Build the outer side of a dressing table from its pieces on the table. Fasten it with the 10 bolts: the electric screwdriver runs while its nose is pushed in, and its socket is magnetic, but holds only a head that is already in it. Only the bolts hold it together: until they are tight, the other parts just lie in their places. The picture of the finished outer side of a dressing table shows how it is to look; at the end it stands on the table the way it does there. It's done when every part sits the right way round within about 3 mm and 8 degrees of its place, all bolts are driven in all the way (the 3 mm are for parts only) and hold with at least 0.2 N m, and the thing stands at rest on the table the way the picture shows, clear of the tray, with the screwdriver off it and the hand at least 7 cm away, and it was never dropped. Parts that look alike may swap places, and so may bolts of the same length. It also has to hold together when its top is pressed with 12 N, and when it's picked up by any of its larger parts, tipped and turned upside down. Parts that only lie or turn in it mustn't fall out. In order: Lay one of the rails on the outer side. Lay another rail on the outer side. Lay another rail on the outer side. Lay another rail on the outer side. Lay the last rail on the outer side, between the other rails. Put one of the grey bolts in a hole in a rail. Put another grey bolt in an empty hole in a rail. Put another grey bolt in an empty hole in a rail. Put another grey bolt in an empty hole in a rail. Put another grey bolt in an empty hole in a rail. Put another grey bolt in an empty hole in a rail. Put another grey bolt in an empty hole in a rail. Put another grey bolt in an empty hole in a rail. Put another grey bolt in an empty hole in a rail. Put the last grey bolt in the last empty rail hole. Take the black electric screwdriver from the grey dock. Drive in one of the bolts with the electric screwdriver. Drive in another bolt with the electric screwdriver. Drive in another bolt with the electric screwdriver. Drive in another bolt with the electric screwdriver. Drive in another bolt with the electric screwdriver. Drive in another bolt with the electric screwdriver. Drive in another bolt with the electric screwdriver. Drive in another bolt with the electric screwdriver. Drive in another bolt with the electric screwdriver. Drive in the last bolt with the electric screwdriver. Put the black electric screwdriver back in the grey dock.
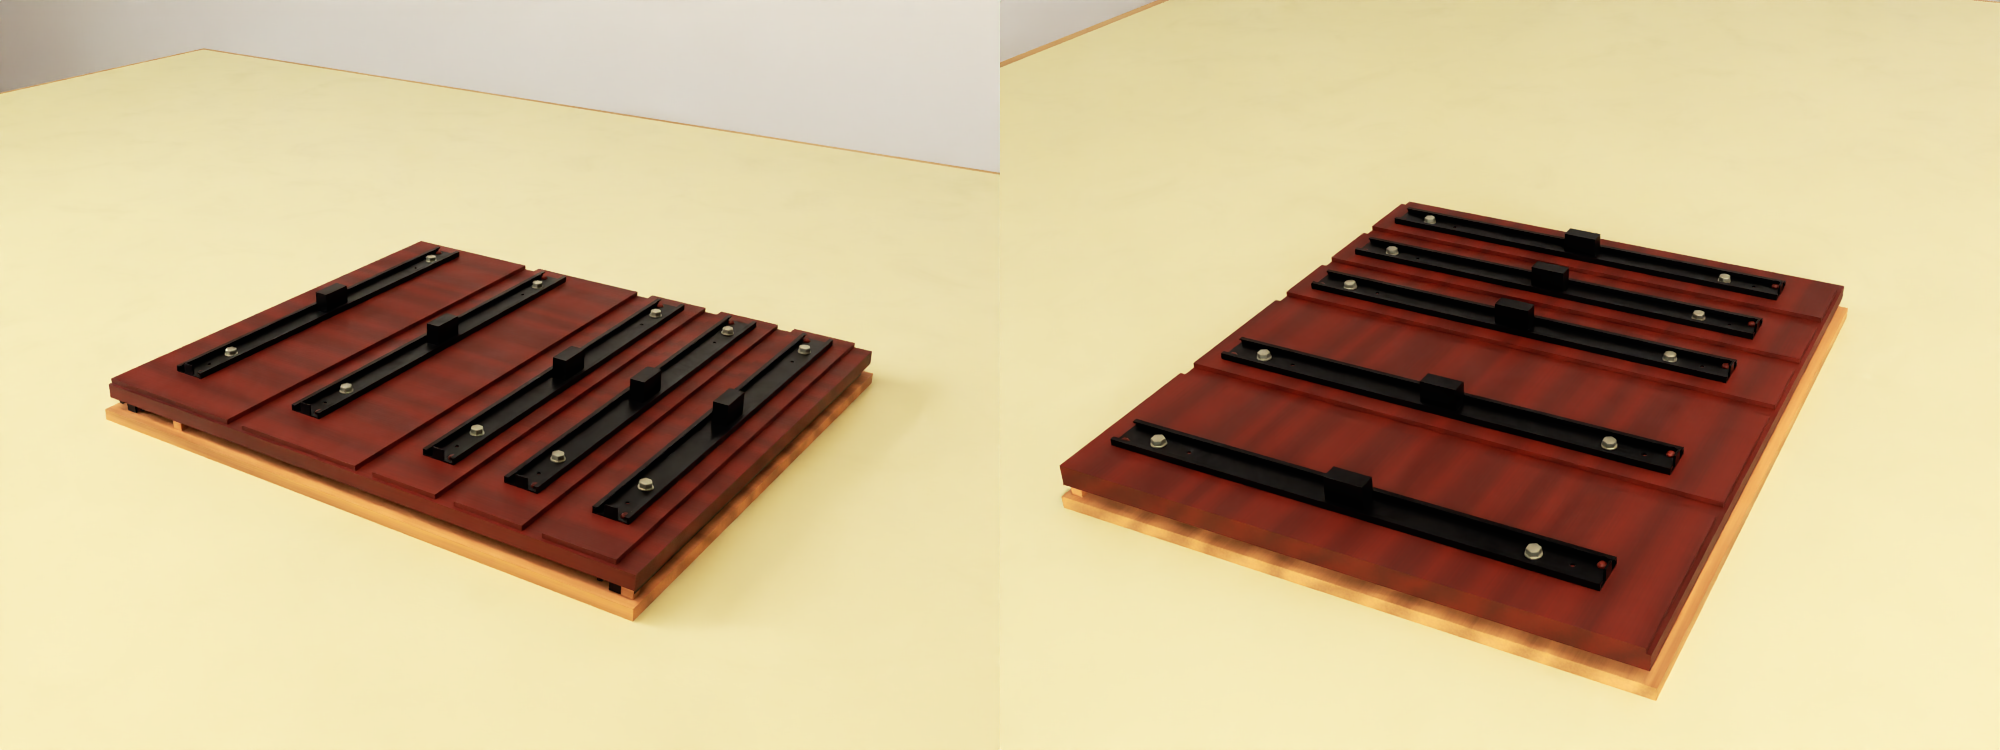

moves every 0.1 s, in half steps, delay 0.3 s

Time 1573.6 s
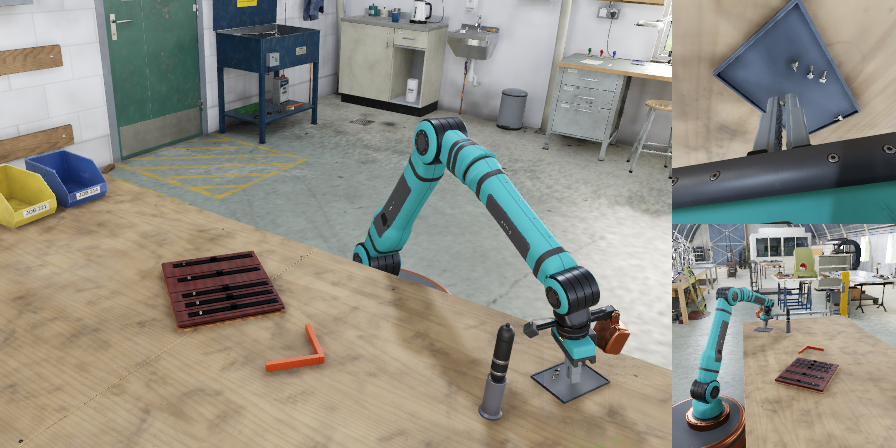C525 R642711512524597503490499600006

R514498510508590512500
R514498511509588509500
R515496512511588510500
R517496514512588508500
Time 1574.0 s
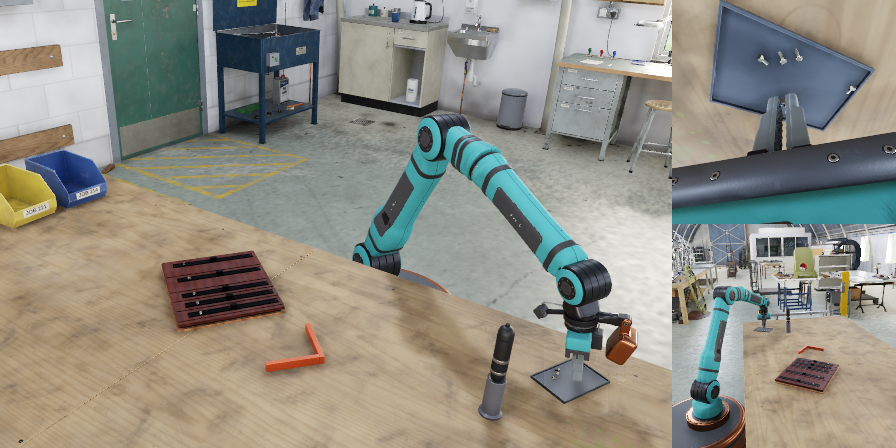C525 R644711513513599494548499588006

R516496515512590508500
R517496517513590506500
R518494518513590505500
R519494517515588501500
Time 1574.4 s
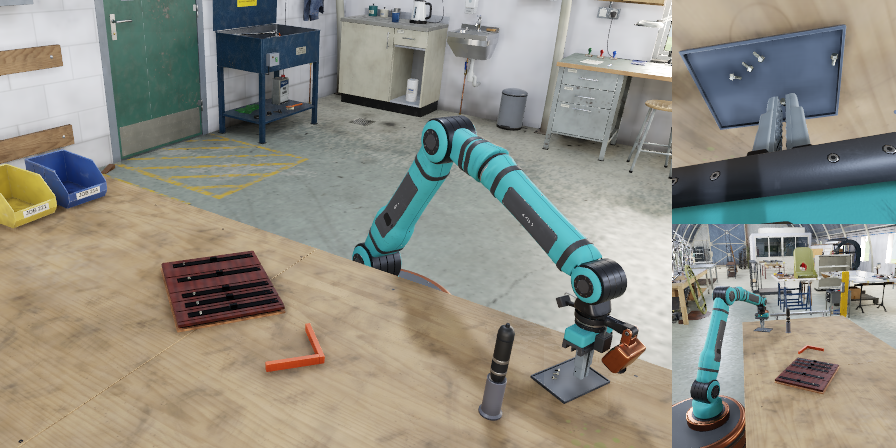C525 R647711515504600496586499552006

R521496519515588499500
R521496516514590497500
R523496515516590495500
R523496514515590495500
